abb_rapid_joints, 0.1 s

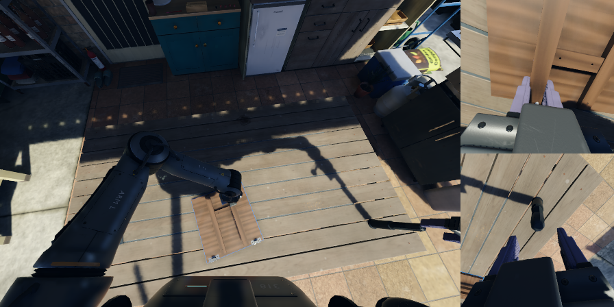R joints 20 116 -73 90 -40 24 117, 161 -740 272, 1 0 -100, -59 -81 0, 66. L joints 74 0 -129 95 -53 -19 25, 290 0 52, 0 0 -100, -34 94 0, 25. Torso joints 615. Base. Head 0 69. Camera 216 0 883, 36 0 -93, 0 -100 0
T_ROB_R: MoveAbsJ [20.4,116.4,-72.7,90.5,-39.5,24.3,116.6], vmax, fine, tool0;
T_ROB_R: g_MoveTo 66.1;
T_ROB_L: MoveAbsJ [74.1,-0.4,-128.7,95.2,-52.8,-18.9,24.7], vmax, fine, tool0;
T_ROB_L: g_MoveTo 25.1;
Set_torso [615.5];
Set_base [0.0,0.0,0.0];
Set_head [0.1,68.7];

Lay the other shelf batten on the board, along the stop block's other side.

T_ROB_L: MoveAbsJ [73.0,-0.9,-129.3,93.6,-52.0,-19.1,23.4], vmax, fine, tool0;
T_ROB_L: g_MoveTo 0.0;
Set_base [-0.2,0.0,0.0];
